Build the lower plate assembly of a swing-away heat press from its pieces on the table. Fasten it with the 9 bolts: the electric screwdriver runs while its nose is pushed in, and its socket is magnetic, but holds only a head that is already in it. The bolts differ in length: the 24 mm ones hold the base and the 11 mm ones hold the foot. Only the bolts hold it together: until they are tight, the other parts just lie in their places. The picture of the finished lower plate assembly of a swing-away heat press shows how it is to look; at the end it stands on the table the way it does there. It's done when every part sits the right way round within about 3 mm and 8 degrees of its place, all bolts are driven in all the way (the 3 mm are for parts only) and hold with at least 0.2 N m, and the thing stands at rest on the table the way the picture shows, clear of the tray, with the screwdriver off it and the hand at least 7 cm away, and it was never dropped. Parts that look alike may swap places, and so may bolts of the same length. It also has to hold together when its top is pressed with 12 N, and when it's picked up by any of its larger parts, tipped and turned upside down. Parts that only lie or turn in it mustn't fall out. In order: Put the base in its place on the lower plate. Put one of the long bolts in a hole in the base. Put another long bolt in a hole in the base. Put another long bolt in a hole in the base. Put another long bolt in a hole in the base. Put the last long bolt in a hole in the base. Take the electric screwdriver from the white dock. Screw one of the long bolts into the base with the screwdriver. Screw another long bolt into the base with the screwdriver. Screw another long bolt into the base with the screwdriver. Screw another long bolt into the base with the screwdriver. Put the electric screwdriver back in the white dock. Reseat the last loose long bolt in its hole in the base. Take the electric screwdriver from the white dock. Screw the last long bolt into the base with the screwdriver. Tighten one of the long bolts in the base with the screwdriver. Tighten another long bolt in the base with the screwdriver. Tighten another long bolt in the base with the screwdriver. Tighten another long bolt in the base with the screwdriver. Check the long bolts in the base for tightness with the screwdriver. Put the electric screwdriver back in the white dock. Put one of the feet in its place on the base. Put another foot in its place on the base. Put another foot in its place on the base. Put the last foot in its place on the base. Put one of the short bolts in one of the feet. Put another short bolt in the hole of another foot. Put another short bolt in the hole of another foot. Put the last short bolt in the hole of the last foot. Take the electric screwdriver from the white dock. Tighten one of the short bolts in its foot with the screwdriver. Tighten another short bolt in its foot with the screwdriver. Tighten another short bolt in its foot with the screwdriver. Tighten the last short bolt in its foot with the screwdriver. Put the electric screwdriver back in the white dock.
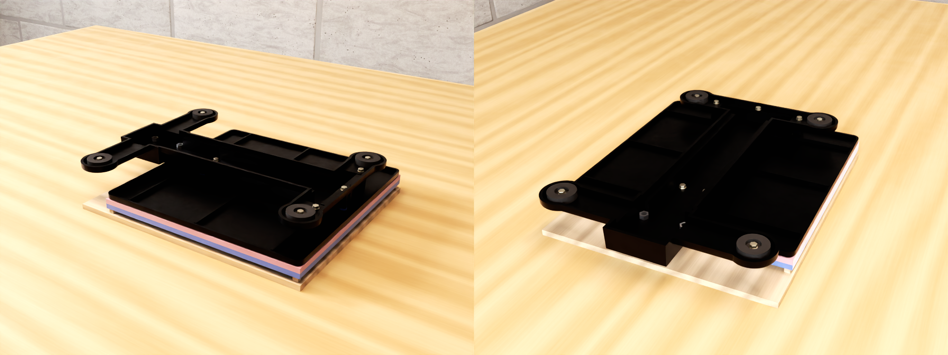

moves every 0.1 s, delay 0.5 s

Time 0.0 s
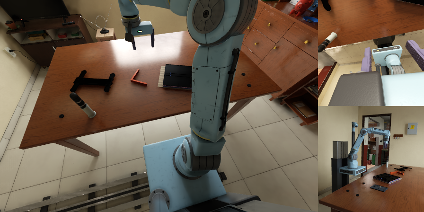C558 R474579377500600500597500523072e528524316

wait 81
B500505500
B500513500
B500521500
B500529500
B500537500
B500545500
B500551500
B500556500
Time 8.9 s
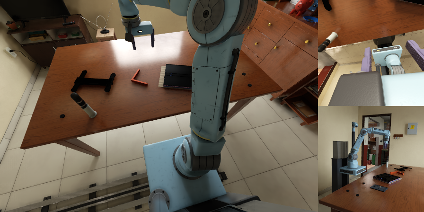C558 R474579377500600500597500523072e527524316

B500560500
B500563500
B500566500
B500568500
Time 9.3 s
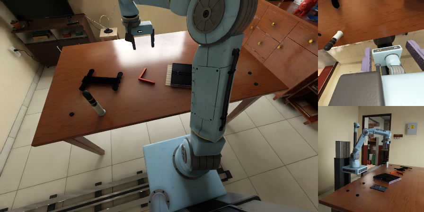C558 R474579377500600500597500523072e525524316

B500570500
B500568500
B500567500
B499564500
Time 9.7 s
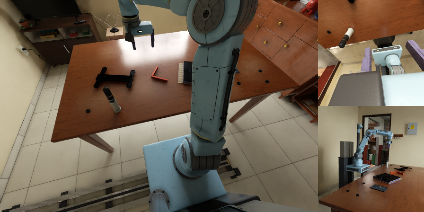C558 R474579377500600500597500523072e525524316

B499560500
B501555500
B501551500
B499544500
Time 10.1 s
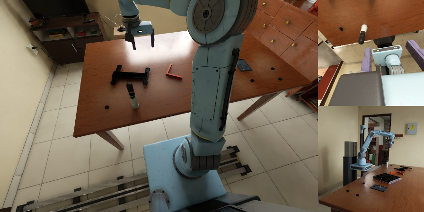C558 R474579377500600500597500523072e525524316

B499537500
B500530500
B500522500
B500514500
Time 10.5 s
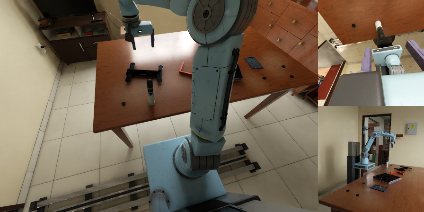C558 R474579377500600500597500523072e526524316

hold
hold
hold
hold
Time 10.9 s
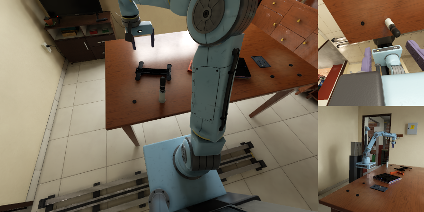C558 R474579377500600500597500523072e528524316

hold
hold
hold
hold
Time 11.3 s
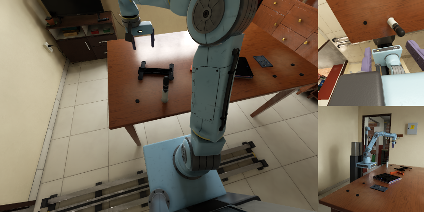C558 R474579377500600500597500523072e528524316

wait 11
R500501501500499500500
R501505503500497500500
R503511508500493500500
R507520514500486500500
R509529520500481500500
R511535524500477500500
R511537526500475500500
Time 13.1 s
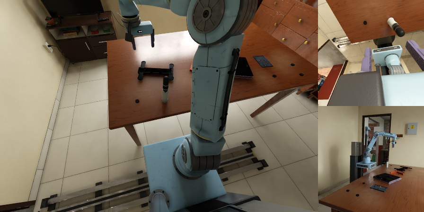C558 R474580377500600500597500525072e528524317

R512538527500475500500
R512539527500474500500
R511538527500474500500
R512538527500475499500e508525529
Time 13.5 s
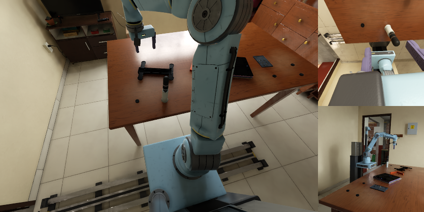C558 R477591385500600499587500550072e530528325

R513539526499478497500
R514539526498479494500
R514538526498482491500
R515539527497484488500
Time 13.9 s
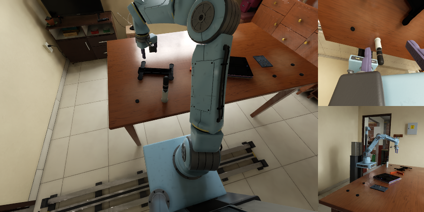C558 R482606396500600499565501576072e533537337

R515539526496487484500
R515538526495490480500
R516538526496492477500
R516537527496493476500
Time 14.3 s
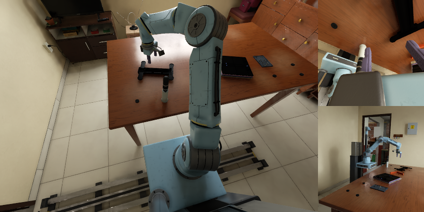C558 R488625409509600497533500594072e532549349

R514532524497494477500
R511527520499495480500
R508518513500496486500
R504509508500498492500
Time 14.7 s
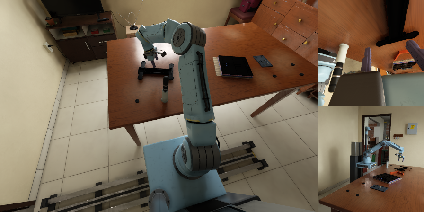C558 R495641420537593494517500599072e519566359

R502503504500499496500
hold
hold
hold
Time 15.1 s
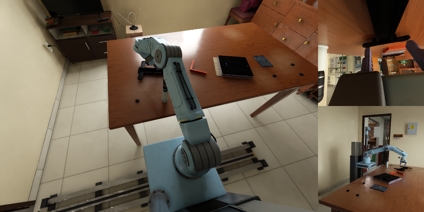C558 R500653428560580494509500600072e506584364

hold
hold
hold
hold
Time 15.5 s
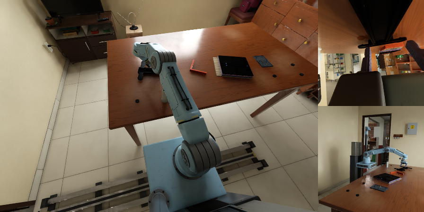C558 R501654429564577495508500600072e504587364

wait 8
R500502500
R501506500
R501511499
R500514499
R500515500
R500515500e503509504
R500513500
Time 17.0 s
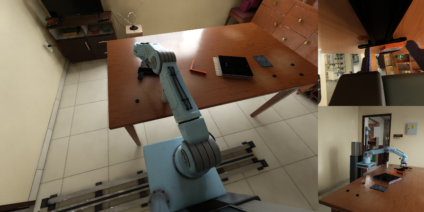C558 R501655430564577495508500600072e504587364

R500515500
R500518500
hold
R501501500
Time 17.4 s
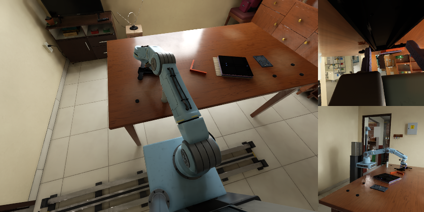C557 R501661430564577495508499600072e505591366

hold
hold
hold
hold
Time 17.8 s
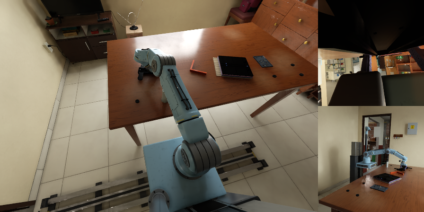C557 R501665429564576495508500600072e505594366

R499499500500500500460
R500499500500500500460
R500500500500500500460
R500500500500500500460
R500500500500500500490
R500500500500500500490
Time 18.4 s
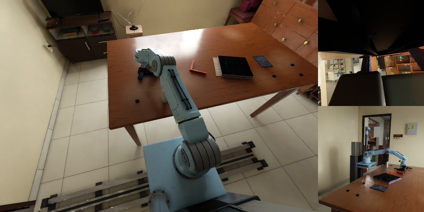C558 R501666429564577495508500600072e505594366

R500500500500500500490
hold
hold
hold
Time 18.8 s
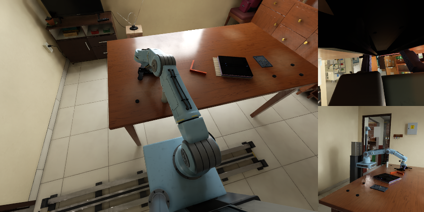C558 R501665429564577495508500600056e505594366

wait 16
R500497500
R500492500
R499483500
R499475500
R499476500
R500483500501500500500
R500490500
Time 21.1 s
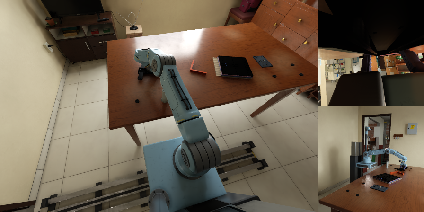C558 R501663429564576494508500600056e505593366

R500494500
hold
hold
hold
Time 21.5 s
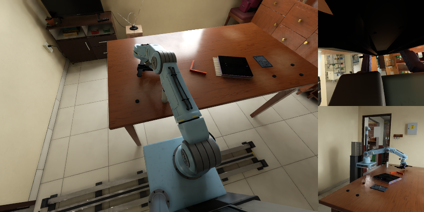C558 R501655429564576495508500600056e505587364

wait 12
B500494500
B500483500
B500471500
B500460500
B500450500
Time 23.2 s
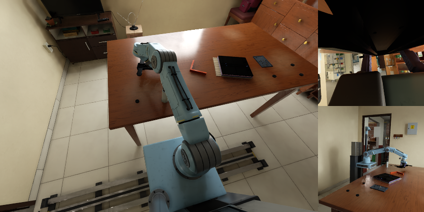C558 R501654429564576495508500600056e505586364

B500444500
B500440500
B501437501
B501437501
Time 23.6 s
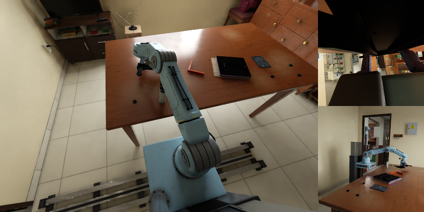C558 R501654429564576495508500600056e508586365

B499440500
B499445500
B501453500
B501462500
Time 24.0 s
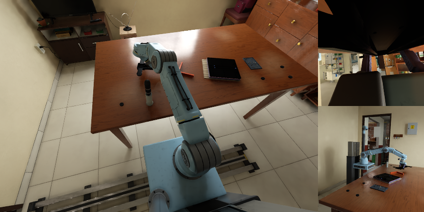C558 R501654429564576495508500600056e505586364

B499472500
B499484500
hold
hold
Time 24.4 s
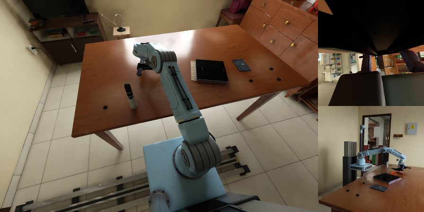C558 R501654429564576495508500600056e505586364

hold
hold
hold
hold
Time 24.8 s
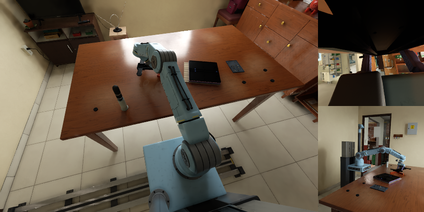C558 R501654429564576495508500600056e505586364

hold
hold
hold
hold
hold
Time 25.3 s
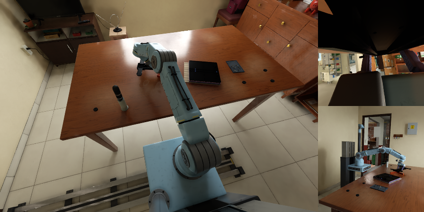C558 R501654429564576495508500600056e505586364

R501499500
R506499500
R513498500
R525497500
R535497500500501500500
R544497499
R548496499
R550496499501501500500
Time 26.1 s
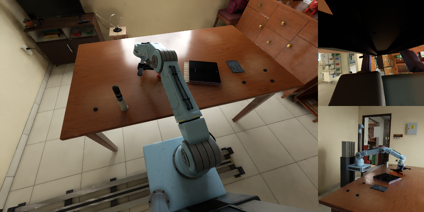C558 R504654429564576495508500600056e507585364

R550497500e535488500
R551497500500501500500
R551497500500501501500
R550496500
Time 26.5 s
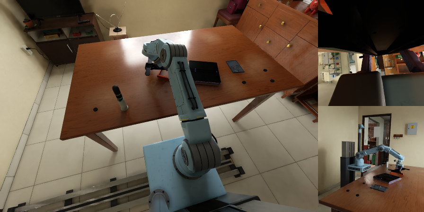C558 R524653429565576494509500600056e518577365

R550497500500501500500
R550496500
R550496499501501500500
R551496499501502500500e530497497
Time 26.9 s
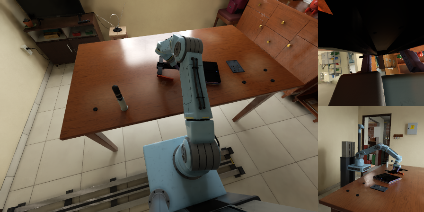C558 R544652429564576493510500599056e533572364

R549497499
R546498500
R539500499
R522505500
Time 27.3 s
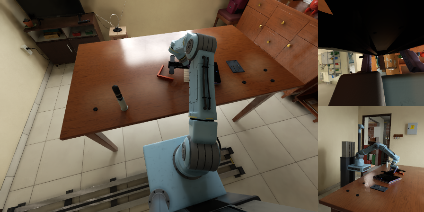C558 R569651428564576492512500599056e545570363

R507509500
R499506501
R499502500
hold
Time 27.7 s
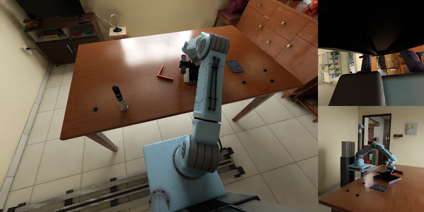C558 R586651428564577492513500599056e555570361

hold
hold
hold
hold
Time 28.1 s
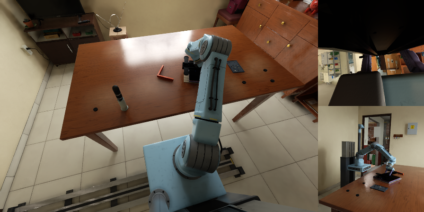C558 R588654428564576492513500599056e556572362

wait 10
R500499499
R500500498500500500500
R499501498
R499503498
R500504499
R500504499
R500504500
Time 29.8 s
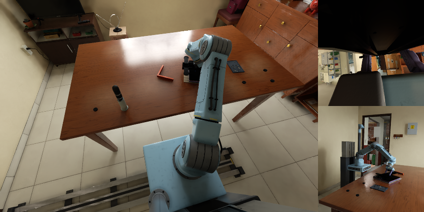C558 R588654427564576492513500599056e557572362

R500504500
R500503500
R499502500
hold
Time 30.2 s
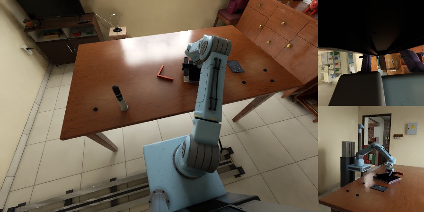C558 R588656427564576492513500599056e557572362

hold
R500499500
hold
hold
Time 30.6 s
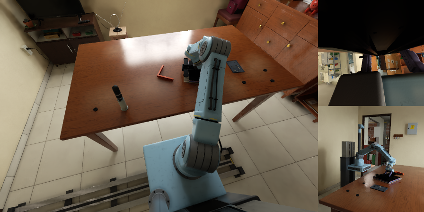C558 R588657427564576492513500599056e557573363

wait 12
R500500500
R500502500e503504500
hold
hold
hold
hold
hold
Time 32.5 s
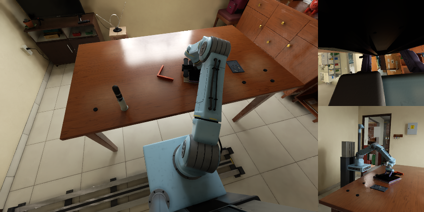C558 R588658427564576492513500599056e557574363

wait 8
R500501500499500500514
R500501500499500500508
R500501500500500500500
hold
hold
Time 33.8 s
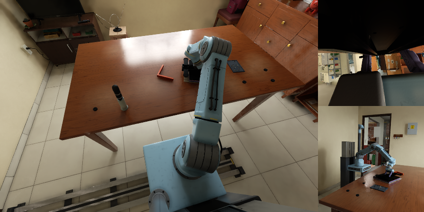C558 R587657427564576492513500599056e557573363

hold
hold
hold
hold
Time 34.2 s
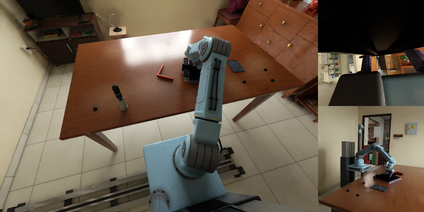C558 R587657427564576491513501599064e557574363

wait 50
R500497499
R500494498
R500488498
R500482499
R500480500
R500483500
R500490500
R500495501
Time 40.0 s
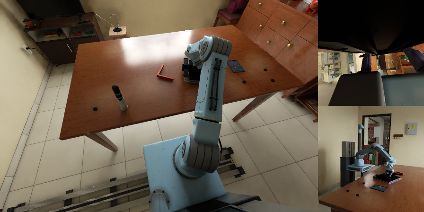C558 R587656427564576491513501599064e557572362

R500498501
hold
hold
hold
